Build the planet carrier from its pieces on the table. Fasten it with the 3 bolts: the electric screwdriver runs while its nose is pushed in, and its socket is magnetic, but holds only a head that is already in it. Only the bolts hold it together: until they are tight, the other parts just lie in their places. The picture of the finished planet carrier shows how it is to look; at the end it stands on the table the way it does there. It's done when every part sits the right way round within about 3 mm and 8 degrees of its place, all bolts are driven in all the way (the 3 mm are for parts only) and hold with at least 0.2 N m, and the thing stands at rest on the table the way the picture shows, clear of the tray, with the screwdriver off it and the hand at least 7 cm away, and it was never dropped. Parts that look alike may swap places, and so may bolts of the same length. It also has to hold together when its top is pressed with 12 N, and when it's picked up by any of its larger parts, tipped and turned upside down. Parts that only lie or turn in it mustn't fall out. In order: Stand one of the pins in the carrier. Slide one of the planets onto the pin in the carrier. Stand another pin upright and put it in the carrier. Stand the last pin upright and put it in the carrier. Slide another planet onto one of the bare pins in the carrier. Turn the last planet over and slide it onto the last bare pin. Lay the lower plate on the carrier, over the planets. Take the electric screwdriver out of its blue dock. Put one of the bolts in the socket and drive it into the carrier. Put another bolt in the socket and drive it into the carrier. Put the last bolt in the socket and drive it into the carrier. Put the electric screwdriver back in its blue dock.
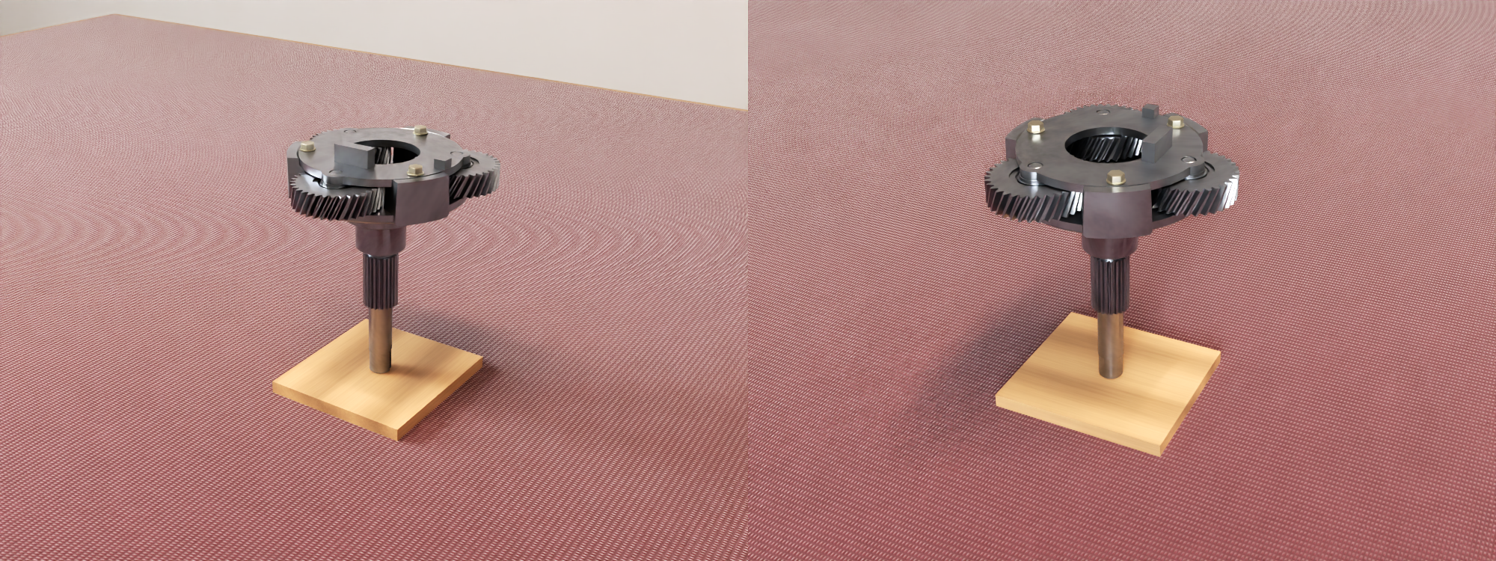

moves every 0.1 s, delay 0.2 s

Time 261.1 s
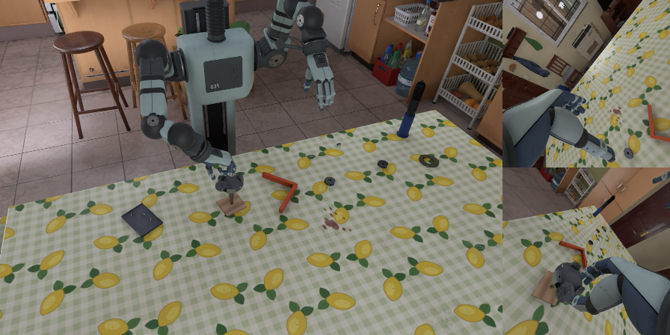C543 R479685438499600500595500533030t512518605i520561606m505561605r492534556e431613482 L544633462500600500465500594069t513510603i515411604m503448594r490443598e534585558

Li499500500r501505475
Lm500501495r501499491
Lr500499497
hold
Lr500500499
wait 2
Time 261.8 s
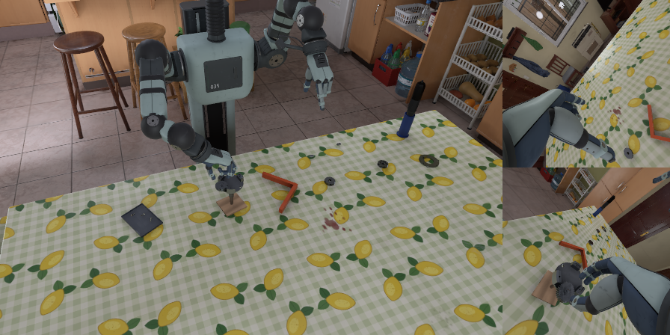C543 R479685438499600500595500533030t512518605i520561606m505561605r492534556e431613482 L544633462500600500465500594061t513511603i513411604m505463563r492466556e534585558

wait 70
B501497500
B506489500
B513476500
B520463500
B524454500
B527449499
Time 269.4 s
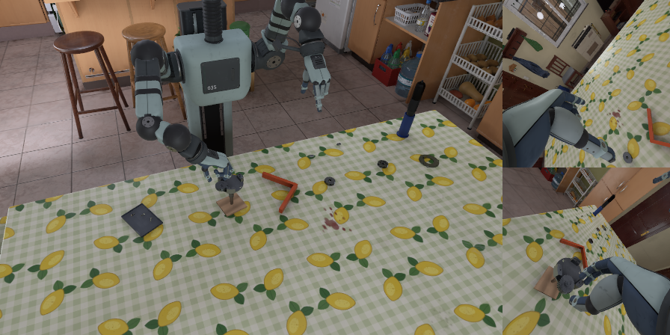C543 R473684431499600500595501533031t512518605i520561606m505561605r492534556e424614474 L538633455500600499465500594061t513511603i513411604m505463563r492466556e527585550

B527449499
B525453500
B520462500
B514473500
B507487500
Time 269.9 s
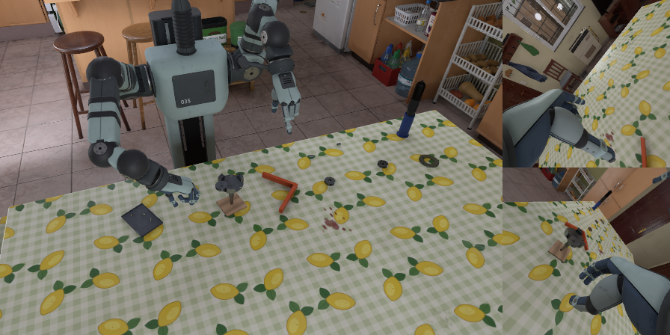C543 R452685408500600501595500532031t512518605i520561606m505561605r492534556e405613453 L517633432500600500465500594061t513511603i513411604m505463563r492466556e508585529

hold
hold
hold
hold
hold
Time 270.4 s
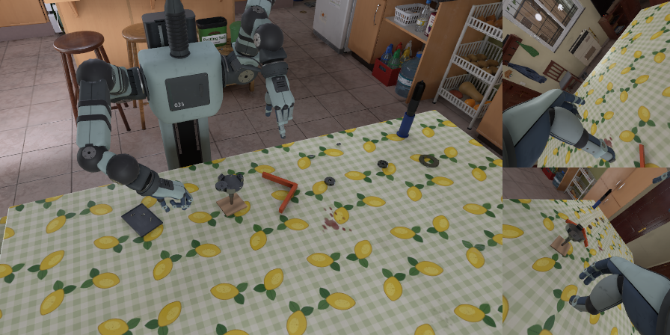C543 R451684406499600500595501532031t512518605i520561606m505561605r492534556e403613451 L516633431500600499465500594061t513511603i513411604m505463563r492466556e506585526

hold
hold
hold
hold
hold
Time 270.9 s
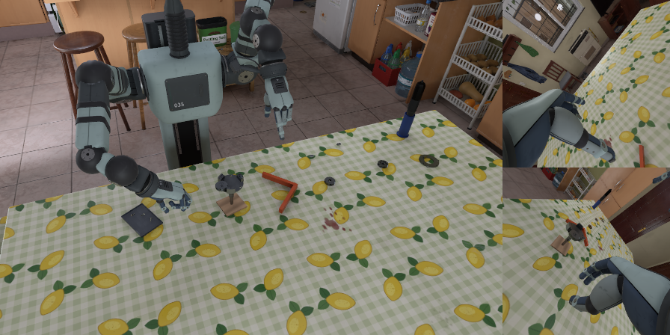C543 R450685406499600500595500532031t512518605i520561606m505561605r492534556e403613450 L515633430500600500465500594061t513511603i513411604m505463563r492466556e506585526

hold
hold
hold
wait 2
L501501503500498500500t500496501i500503501
L502504506500495500500t500493501i500507501
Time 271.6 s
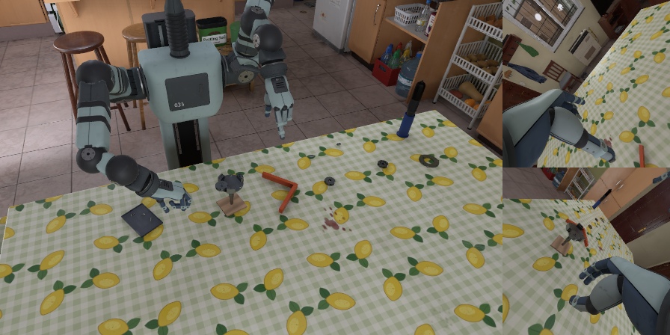C543 R450685405499600500595500532031t512518605i520561606m505561605r492534556e403613450 L515633430500600500465500594061t513511603i513411604m505463563r492466556e506585526

L505510511501489500500t500491499i500510498
L508516517501482500500t500490494i500510493
L510520521501477500500t500489489i500510489
L512522523502474500500t500489488i500509489
L513524524502473500500t500490491i500509493
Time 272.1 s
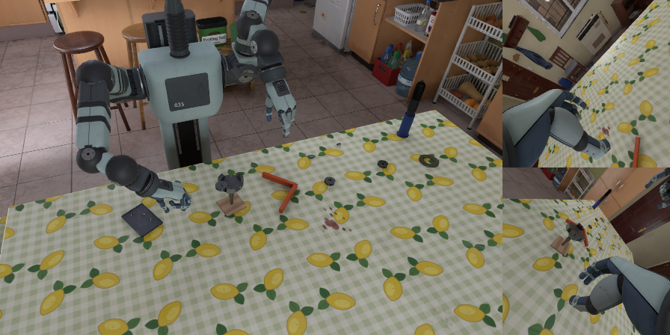C543 R450685405499600500595500532031t512518605i520561606m505561605r492534556e403613450 L518640436500600501443499582039t513496599i513426599m505463563r492466556e504584528

L513525524502473500500t501490496i501509497
L513525524502473501500t501490498i501510499
L514525525502472501500t501495500i501505500
L513524525502472500500i501505500
L512525525502473500500i500503500
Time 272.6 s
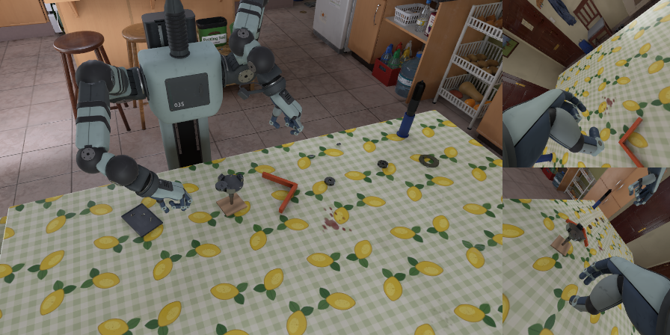C543 R450685405499600500595500532031t512518605i520561606m505561605r492534556e403613450 L525653449497600504410495544018t514482591i514440592m505463563r492466556e501585525

L513525525502473500500
L514525526502472500500t500497500
L514525526502472501500t500498499i501503499
L514525525502473501500t500492497i501509497m500500498r500500498
L513524524503473500500t501487495i503513494m500500497
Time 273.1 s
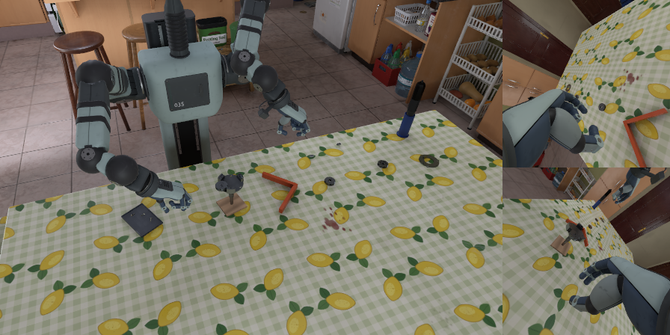C543 R450685405500600500595500532031t512518605i520561606m505561605r492534556e403613450 L532667462493600505400494493015t514480591i514443591m505463563r492466556e503588518

L513524525503473500500t500499500i499497501m501500500r500500501
L512524525502473500500m500500502r500500501
L513524526501473501500m500500502e513511488
L513525526502473501500
L513524526502473500500
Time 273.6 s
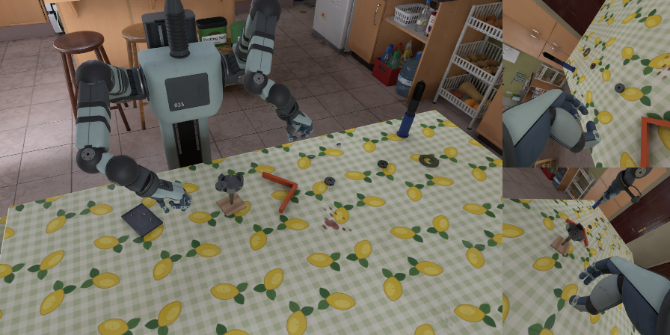C543 R450685405499600500595500532031t512518605i520561606m505561605r492534556e403613450 L539680475490599505416494446011t514477590i514444591m505464562r492466555e510593512

L513524525502472500500e522515491
L513524525502472501500e520514493
L513524525502473501500
L512523526502473500500
L512523526502473500500
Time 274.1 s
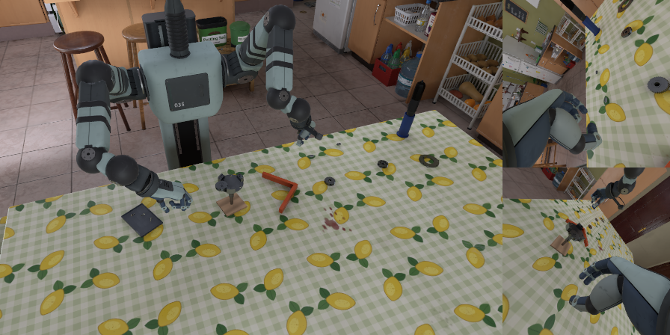C543 R450685405500600500595500532031t512518605i520561606m505561605r492534556e403613450 L546694488486599503454496411012t514478590i514443592m505464562r492466555e522600509

L513524525502473500500
L513524524502475500500
L511525521501477500500
L508525516501483500500
L505524510501489500500
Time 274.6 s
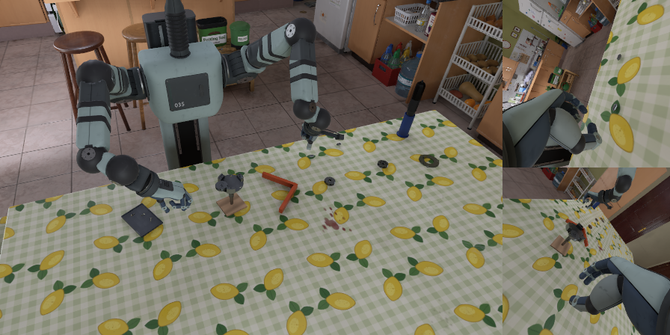C543 R450685405499600500595500532031t512518605i520561606m505561605r492534556e403613450 L553707501486599499501499400012t514478590i514443592m505464562r492466555e539610513

L502519505500494500500
L499513502
L499507501
hold
hold
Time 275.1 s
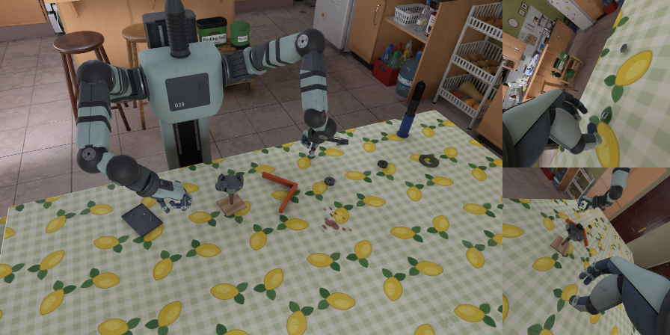C543 R450685405499600500595500532031t512518605i520561606m505561605r492534556e403613450 L554716504485599498512500401012t514478590i514443592m505464562r492466555e545617514

hold
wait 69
L499500501500500497500
L499501501501500494500
L500502501501500488500
L500503502502499483500
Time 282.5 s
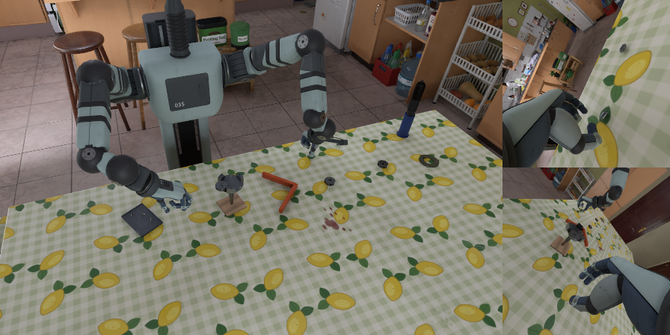C543 R450685406499600500595500532031t512518605i520561606m505561605r492534556e403613450 L554717504489599499512500401012t514478590i514443592m505464562r492466555e544617514

L500504502502499480500
L501505501503499478500
L501505500503499478500
L501505501503499478500
L501506502502500478500
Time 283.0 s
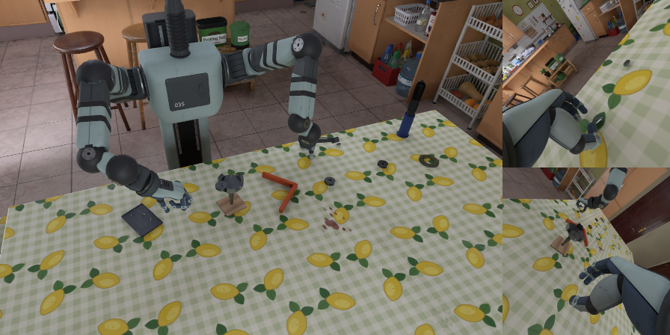C543 R450685406499600500595500532031t512518605i520561606m505561605r492534556e403613450 L556719504525597504514501401012t514478590i514443592m505464562r492466555e540619506

L501506501502500480500
L500504501502499484500
L500503501501499489500
L500501501500500494500
hold
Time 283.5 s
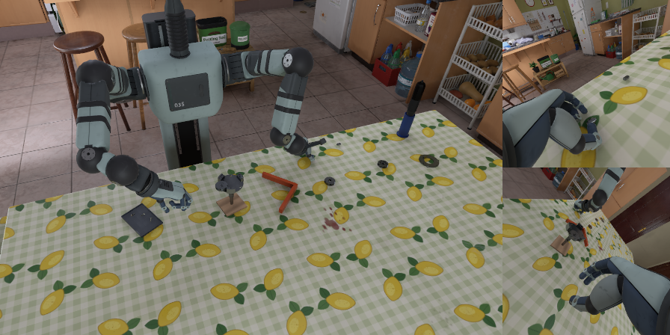C543 R450685405499600500595500532031t512518605i520561606m505561605r492534556e403613450 L558722505555583508515500401012t514478590i514443592m505464562r492466555e533625496

hold
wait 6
L500500501
L500501501
L500503501
L500504500
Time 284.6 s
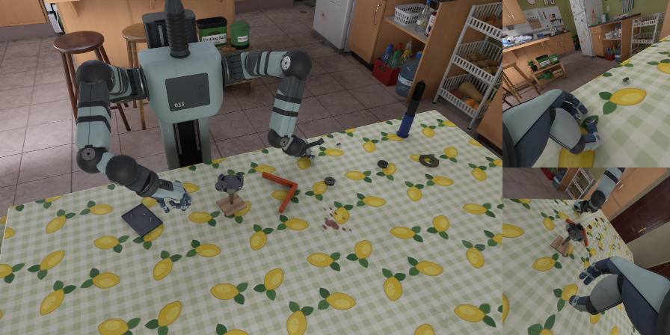C543 R450685405499600500595500532031t512518605i520561606m505561605r492534556e403613450 L558722505556582508515500401012t514478590i514443592m505464562r492466555e533625495

L499503500
L499501501
hold
L500500501
L500501501
